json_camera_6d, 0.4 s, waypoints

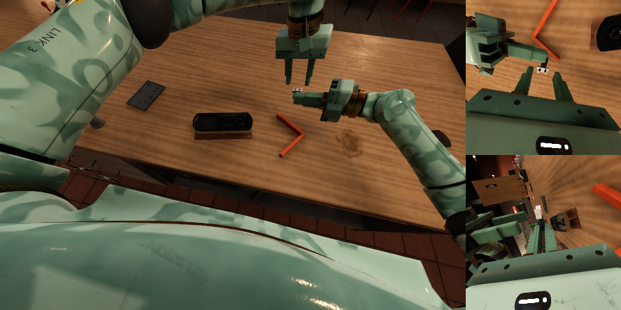R 196 -169 464, -88 -25 40, 24 49 84, 9. L 185 -214 440, 26 48 84, -88 -25 41, 40. Base. Camera 506, 0 -41 -91
{"right": {"position": [0.196, -0.169, 0.464], "rotation": [0.410, -0.835, 0.367, 0.243, 0.488, 0.839], "gripper": 0.009}, "left": {"position": [0.185, -0.214, 0.440], "rotation": [-0.403, 0.844, -0.354, -0.878, -0.247, 0.410], "gripper": 0.040}, "base": [0.000, 0.000, 0.000]}

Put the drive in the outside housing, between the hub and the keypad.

{"right": {"position": [0.196, -0.169, 0.464], "rotation": [0.410, -0.835, 0.367, 0.243, 0.487, 0.839], "gripper": 0.000}, "left": {"position": [0.194, -0.196, 0.468], "rotation": [-0.395, 0.845, -0.359, -0.884, -0.244, 0.399], "gripper": 0.040}, "base": [0.000, 0.000, 0.000]}
